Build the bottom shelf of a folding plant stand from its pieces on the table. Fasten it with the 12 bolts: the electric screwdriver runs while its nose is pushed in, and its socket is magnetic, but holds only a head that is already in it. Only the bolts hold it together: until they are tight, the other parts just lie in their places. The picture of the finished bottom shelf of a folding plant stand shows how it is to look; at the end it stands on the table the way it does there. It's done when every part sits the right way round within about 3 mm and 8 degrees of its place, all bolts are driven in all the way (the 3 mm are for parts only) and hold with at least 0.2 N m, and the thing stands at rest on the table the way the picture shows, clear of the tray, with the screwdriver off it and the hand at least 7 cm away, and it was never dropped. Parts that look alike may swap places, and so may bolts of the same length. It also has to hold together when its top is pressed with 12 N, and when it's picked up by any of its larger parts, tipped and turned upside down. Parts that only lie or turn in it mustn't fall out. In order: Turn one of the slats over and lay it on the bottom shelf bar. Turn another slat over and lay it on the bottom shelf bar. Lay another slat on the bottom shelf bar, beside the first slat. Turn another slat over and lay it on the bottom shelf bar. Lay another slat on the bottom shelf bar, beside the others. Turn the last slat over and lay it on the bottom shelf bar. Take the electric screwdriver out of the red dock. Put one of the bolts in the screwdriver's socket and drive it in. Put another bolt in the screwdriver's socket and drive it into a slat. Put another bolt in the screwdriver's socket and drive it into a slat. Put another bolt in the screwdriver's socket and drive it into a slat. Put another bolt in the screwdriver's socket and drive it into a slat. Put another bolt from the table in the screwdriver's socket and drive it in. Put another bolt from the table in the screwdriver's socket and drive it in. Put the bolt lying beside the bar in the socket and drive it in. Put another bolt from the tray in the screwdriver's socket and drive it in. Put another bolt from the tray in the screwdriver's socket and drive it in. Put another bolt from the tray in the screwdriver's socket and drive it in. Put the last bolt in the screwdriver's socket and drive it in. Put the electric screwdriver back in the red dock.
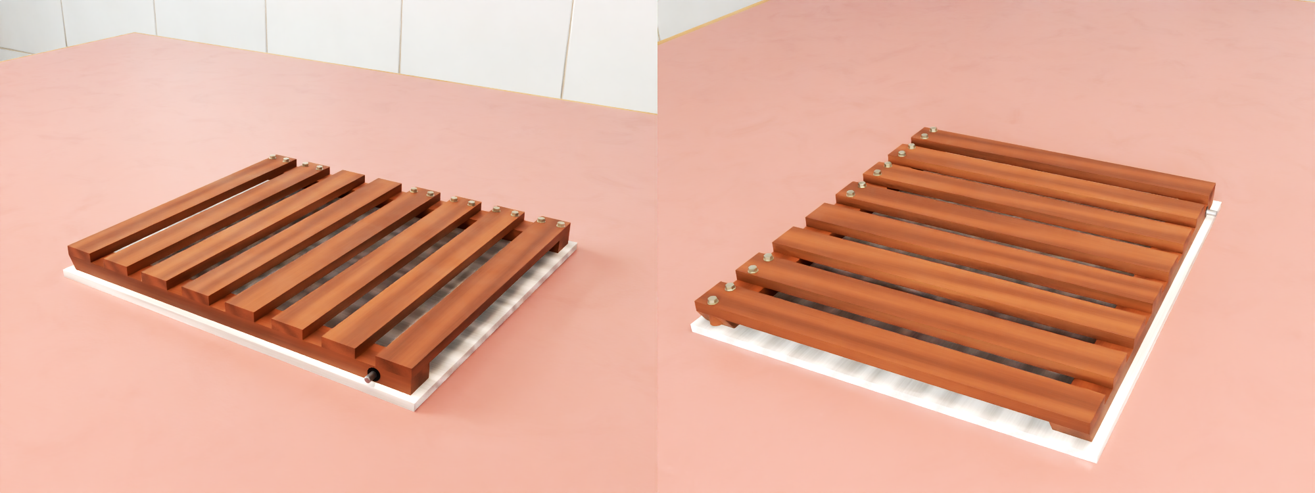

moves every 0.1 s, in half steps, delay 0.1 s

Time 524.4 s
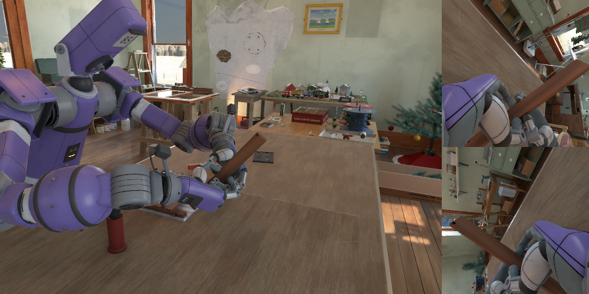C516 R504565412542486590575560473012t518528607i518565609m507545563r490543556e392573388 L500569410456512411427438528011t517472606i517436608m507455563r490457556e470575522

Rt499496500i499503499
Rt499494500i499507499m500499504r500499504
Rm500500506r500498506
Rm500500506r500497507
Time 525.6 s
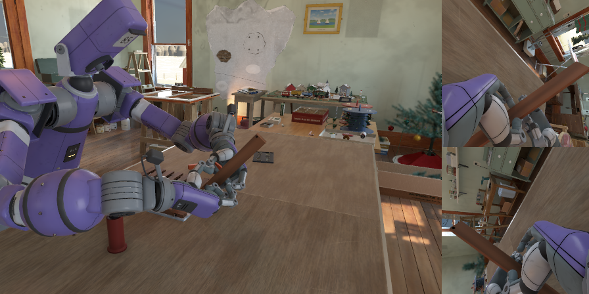C516 R501566405543486589575560473023t517520607i517573607m506543574r490541566e390573387 L500569410456512411427438528011t518472607i518436608m507455563r490457556e470575522

R478498450 L496508520509504493500
R481492454 L493514536513508487500
R483484463 L492520552519512481500
R488482473 L489522561524514480500
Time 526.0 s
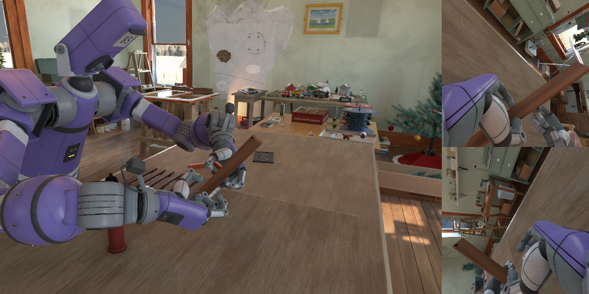C516 R497566396543486589575560473023t517520607i517573607m506543574r490541566e388572386 L499570413455517412425440527011t518472607i518436608m507455563r490457556e471575526

R491486483 L489524565526516478500
R497492492 L491526564526516478500
R498498496 L491526562526516478500
L489526561526516478500
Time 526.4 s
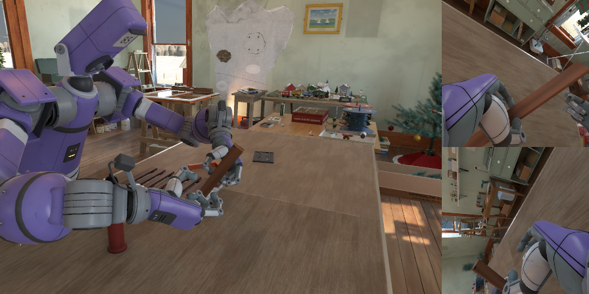C516 R494563391542486590575560473023t517520607i517573607m506543574r490541566e387570385 L497577428451542424418449525011t518472607i518436608m507455563r490457556e474573536

R500500500 L489526561526516478500
L489526561526516478500
L489524563526514478500e507480543
L487526565528514478500
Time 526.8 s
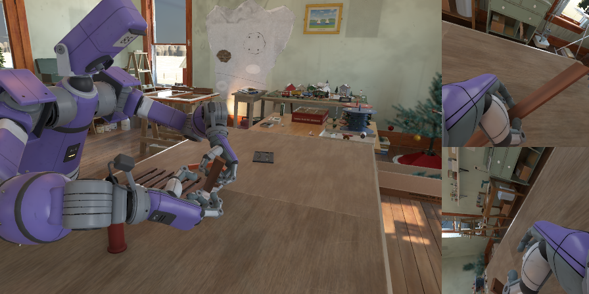C516 R494563391542486590575560473023t517520607i517573607m506543574r490541566e387570385 L495582440452561437413457525011t518472607i518436608m507455563r490457556e475571545

L485524563526516478500
L485524561526516478500
L487526563526516478500
L487526563528516478500
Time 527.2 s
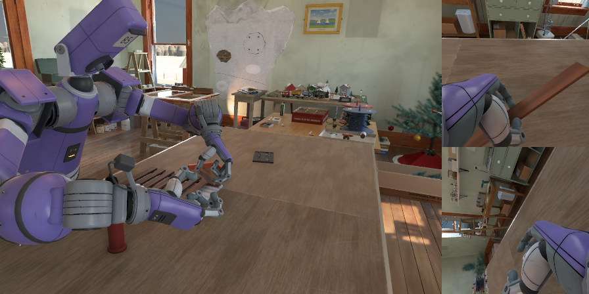C516 R494563391542486590575560473023t517520607i517573607m506543574r490541566e387570385 L492589457459581458409468528011t518472607i518436608m507455563r490457556e475568554

L487528561526514478500
L487528561526514478500t499495497
L485528563526516478500
L485526563526516478500
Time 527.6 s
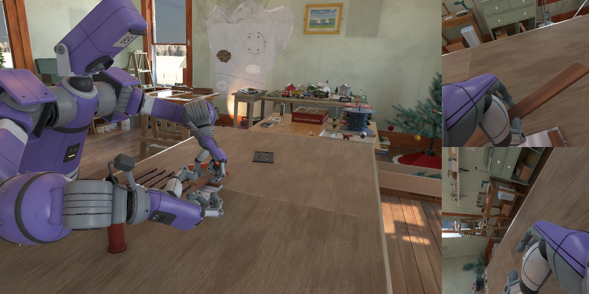C516 R494563391542486590575560473023t517520607i517573607m506543574r490541566e387570385 L490595469469592476408477532011t518472607i518436608m507455563r490457556e474566562

L483528561526514480500t500495497i501507497e491488533
L486532553523512482500
L491536543519510485500
L494536528511506493500
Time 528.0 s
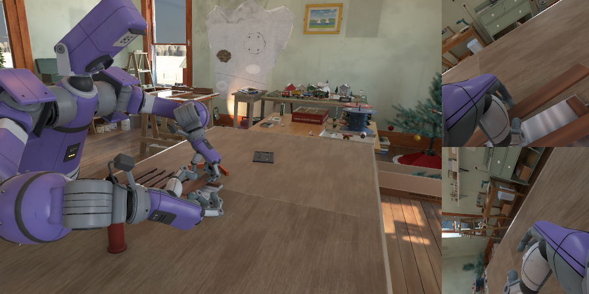C516 R494563391542486590575560473023t517520607i517573607m506543574r490541566e387570385 L487601483483599497409486538011t517472607i517436608m507455563r490457556e472565570

L495534512
L500524502502500498500
L500510500
hold
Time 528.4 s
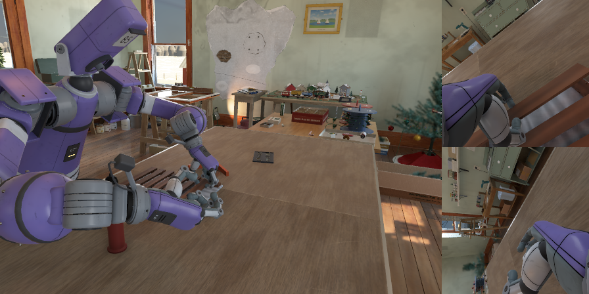C516 R494563391542486590575560473023t517520607i517573607m506543574r490541566e387570385 L486609489489599505410488541011t517472607i517436608m507455563r490457556e470567572

hold
L500500500
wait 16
L500504500
L500510500500502502500
L502516500
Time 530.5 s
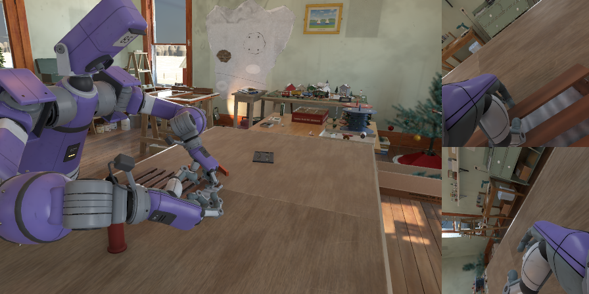C516 R494563391542486590575560473023t517520607i517573607m506543574r490541566e387570385 L486610489489599505409488541011t517472607i517436608m507455563r490457556e470567572

L502520500498502502500
L502520500498502504500
L502520500
L500514500
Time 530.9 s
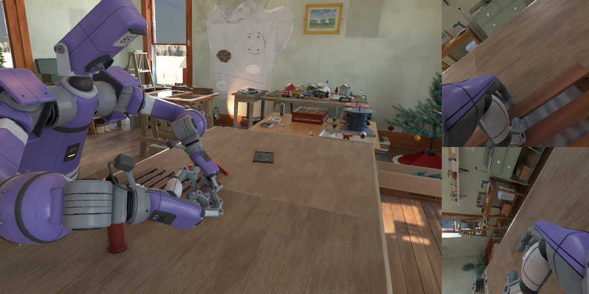C516 R494563391542486590575560473023t517520607i517573607m506543574r490541566e387570385 L486613489487599504410487542011t517472607i517436608m507455563r490457556e469569573

hold
hold
L500500500i501507498
hold
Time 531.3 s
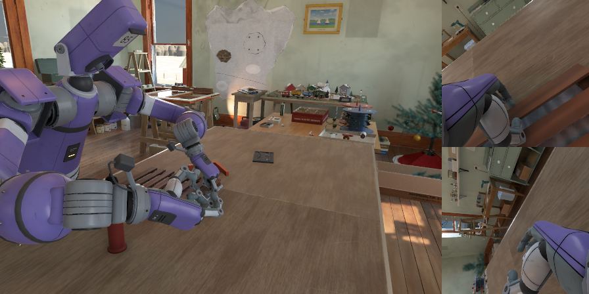C516 R494563391542486590575560473023t517520607i517573607m506543574r490541566e387570385 L486616489486599504411486542011t517472607i517436608m507455563r490457556e469569573

hold
hold
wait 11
Li502508496
hold
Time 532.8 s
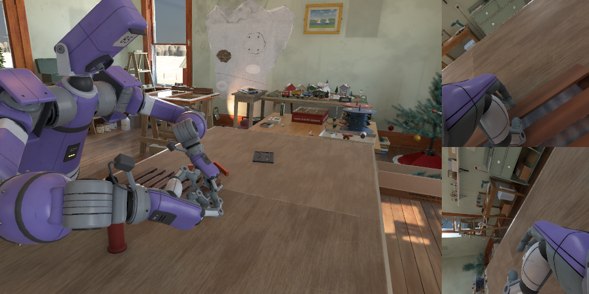C516 R494563391542486590575560473023t517520607i517573607m506543574r490541566e387570385 L486616489486599504411486542011t517471606i517436609m507455563r490457556e469569573

hold
Li501507497
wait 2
L500500500498500500500
L500502500498500498500
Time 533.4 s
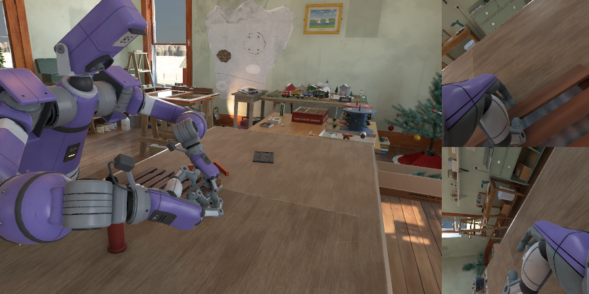C516 R494563391542486590575560473023t517520607i517573607m506543574r490541566e387570385 L486616489486599504411486542011t517472606i518436608m507455563r490457556e469569573

L500504500498500498500
L500504502
L500504502
L500504500
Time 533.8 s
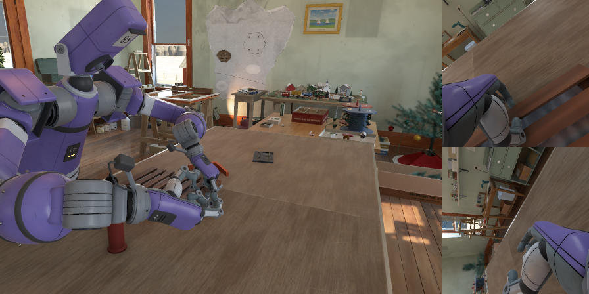C516 R494563391542486590575560473023t517520607i517573607m506543574r490541566e387570385 L486616489487599503410487543011t517472606i518436608m507455563r490457556e468570574

L500504500
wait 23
L500502500500498500500
L498502500500496500500
Lt501495498
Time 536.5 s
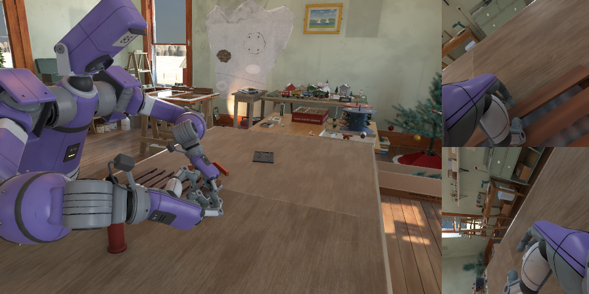C516 R494563391542486590575560473023t517520607i517573607m506543574r490541566e387570385 L486617489488599503410488542011t517472606i518436608m507455563r490457556e468570574

hold
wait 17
L500502502500498500500
L498500502500496500500
L498500502500496500500
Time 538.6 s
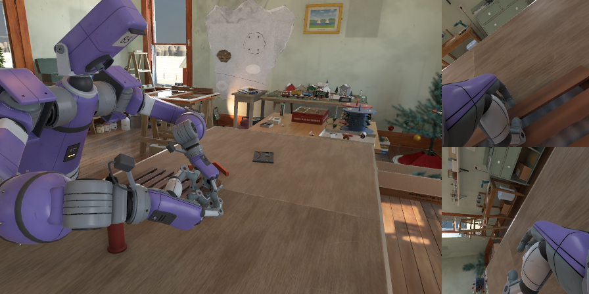C516 R494563391542486590575560473023t517520607i517573607m506543574r490541566e387570385 L486617489488599502410488541011t517471606i518436608m507455563r490457556e468570574

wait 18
L500500498
Lt501495498
L502502498
hold
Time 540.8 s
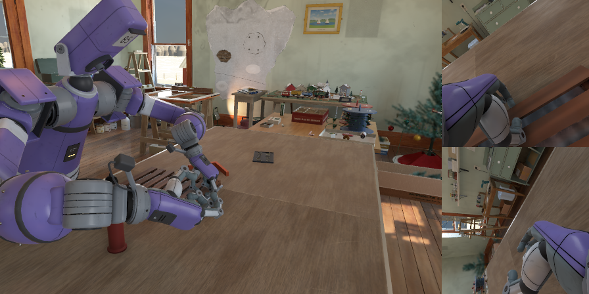C516 R494563391542486590575560473023t517520607i517573607m506543574r490541566e387570385 L486617489487599502409488539011t517472607i518436608m507455563r490457556e468570574

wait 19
Lt502495497
hold
Lt501496498
Lt501497498i500505498
Lt501498499m500500501r500500501
Lt500499499i500504499m500500502r500500502
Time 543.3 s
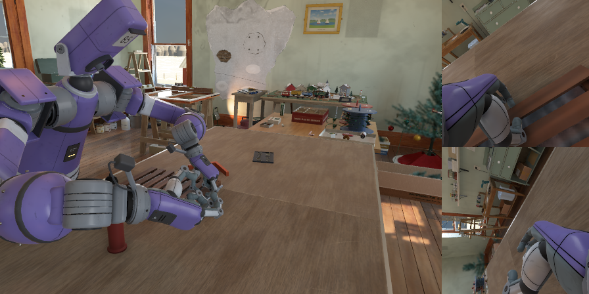C516 R494563391542486590575560473023t517520607i517573607m506543574r490541566e387570385 L486617489488599502409488539011t518472606i518436608m507455563r490457556e468571574

Lt500500499i500503499
L498500500t500500499i500501500m500500499r500500499
L498498500t500501500i500499500
Lt500501500i500498500
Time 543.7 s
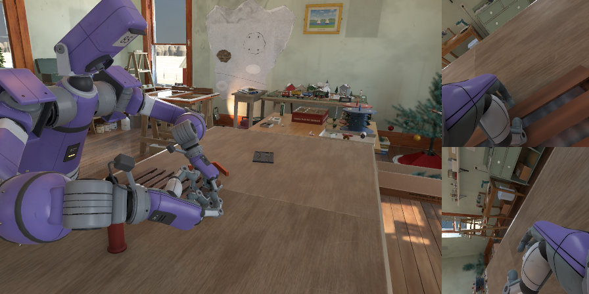C516 R494563391542486590575560473023t517520607i517573607m506543574r490541566e387570385 L486617489488599502409488539012t518472606i517436608m506455565r490457557e468571573

Lt500502501i500498500
Lt500501500i500498500
Lm500501504r500501504
Lt499500500m500502507r500502506
Li500500499m500501509r500502508
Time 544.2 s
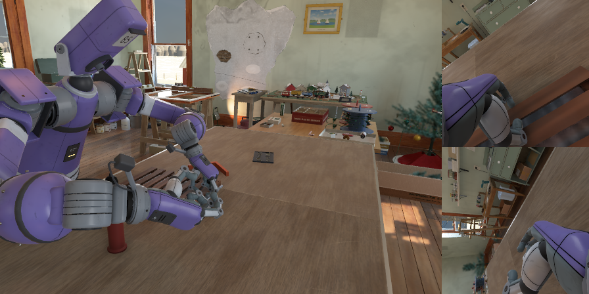C516 R494563391542486590575560473023t517520607i517573607m506543574r490541566e387570385 L486617489488599502409488539014t518474606i517433609m507456563r490458556e468571573

Li500500499
Lm500499504r500500504
Lm500500502
Lm500500502r500500502
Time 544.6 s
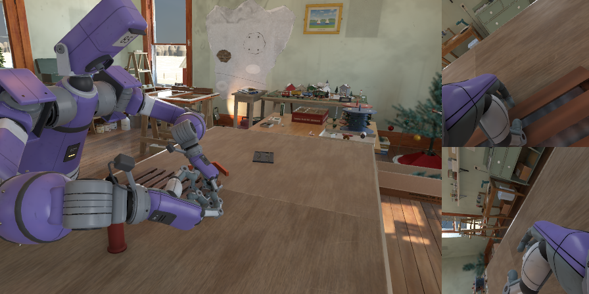C516 R494563391542486590575560473023t517520607i517573607m506543574r490541566e387570385 L486617489488599502409488539014t517474607i517433608m507456573r490459565e468571573

hold
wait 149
R506504498500504502500
R517512493500510506500e500490496
R527522490497516512500
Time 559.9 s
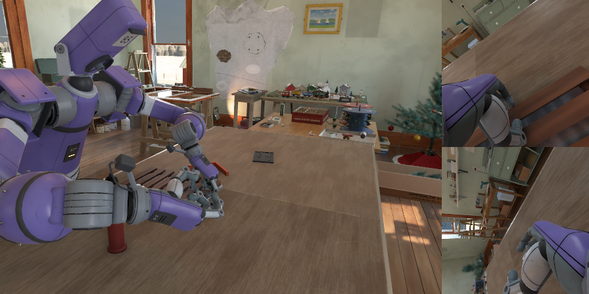C516 R495563390544487589574561472023t517520607i517573607m506543574r490541566e387570385 L486617489488599502409488539014t517474607i517433608m507457574r490460566e468571573

R535530483497524518500
R542536477495532518500e504482494
R543538467493538515500
R539536457491542511500e503474492
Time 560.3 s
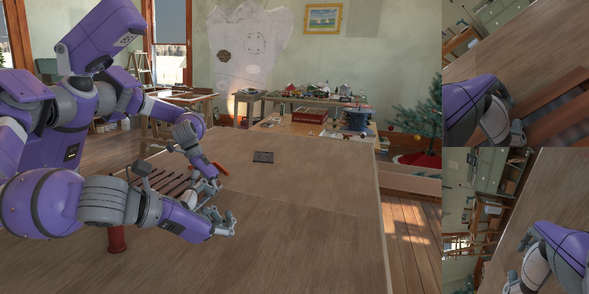C516 R503570387559494581562567459023t517520607i517573607m506543574r490541566e388567384 L486617489488599502409488539014t517474607i517433608m507457574r490460566e468571573

R536532449486544505500e501468490
R527522440480542494500e497468490
R515512437475536486500e495470490
R503502432467530479500e489468489
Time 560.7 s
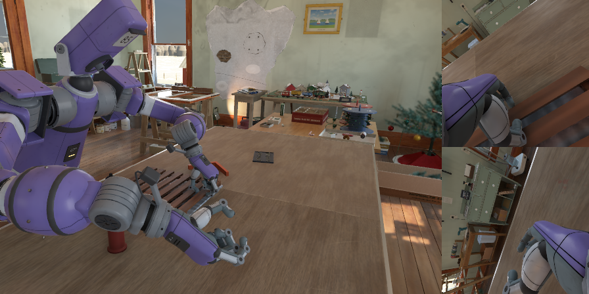C516 R511576376580503560545564437023t517520607i517573607m506543574r490541566e389561382 L486617489488599502409488539014t517474607i517433608m507457574r490460566e468571573

R491494439464522473500e485470489 Le504494500
R478488452462510471500e483470489
R470486470462498471500 L500500500
R463490483466490475500
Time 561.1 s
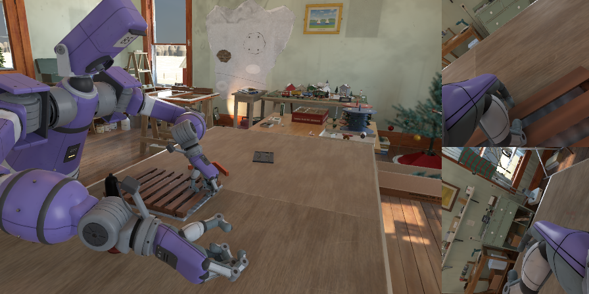C516 R509575362589500546544533416023t517520607i517573607m506543574r490541566e386555380 L486617489488599502409488539014t517474607i517433608m507457574r490460566e469570573

R458496501471482480500
R453504508475480484500
R457508513481480488500e482488497
R461510515485480491500
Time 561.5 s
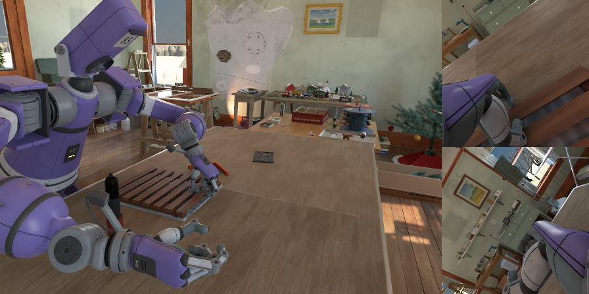C516 R500575362582498557557508418023t517520607i517573607m506543574r490541566e381551378 L486616489488599502409488539014t517474607i517433608m507457574r490460566e469570573

R467508513488482493500
R477510508492488497500 L500502500
R490502503
hold
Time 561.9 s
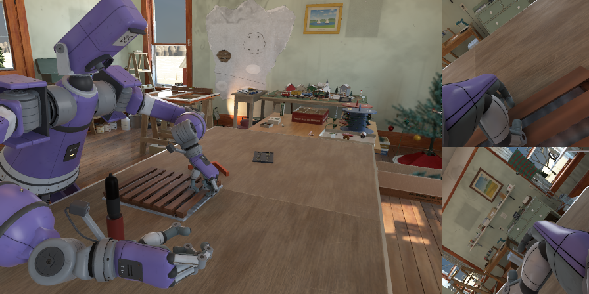C516 R493576365575500566566500425023t517520607i517573607m506543574r490541566e379549378 L486617489488599502409488539014t517474607i517433608m507457574r490460566e469569573

hold
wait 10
L500498500
L500496500
L500494500
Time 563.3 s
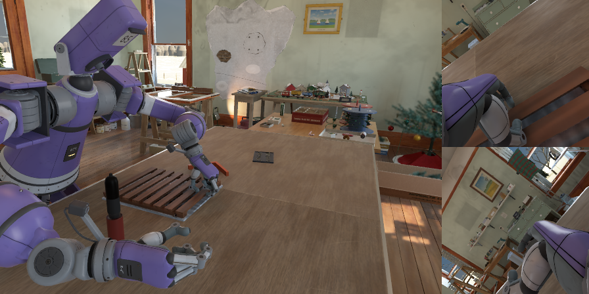C516 R493576365575500566566500425023t517520607i517573607m506543574r490541566e379549378 L486616489488599502409488539014t517474607i517433608m507457574r490460566e469569573

L500492500
L500488500
L500486500
L500484500
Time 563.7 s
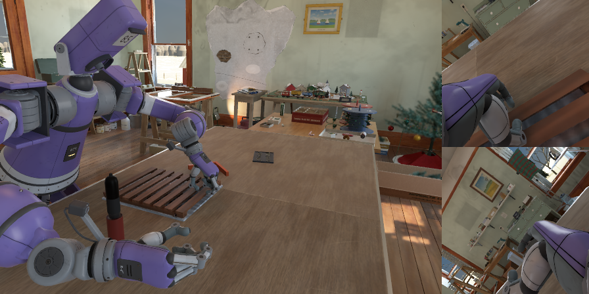C516 R493576365575500566566500425023t517520607i517573607m506543574r490541566e379549378 L486614489487599502409488539014t517474607i517433608m507457574r490460566e469569573

L500476500
L502458500
L502434498
L502414498
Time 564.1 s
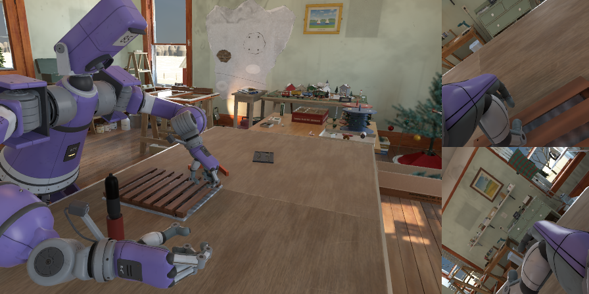C516 R493576365575500566566500425023t517520607i517573607m506543574r490541566e379549378 L486607489488599502409488539014t517474607i517433608m507457574r490460566e470567573

L500408500
L498420502
L498444500
L500468500e508478495
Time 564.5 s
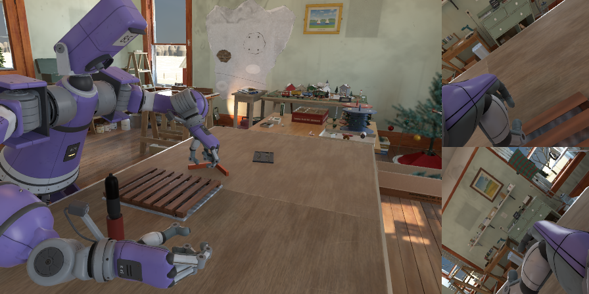C516 R493576365575500566566500425023t517520607i517573607m506543574r490541566e379549378 L486591489488599502409488539014t517474607i517433608m507457574r490460566e473560571

Re504494500 L500488500
hold
hold
hold
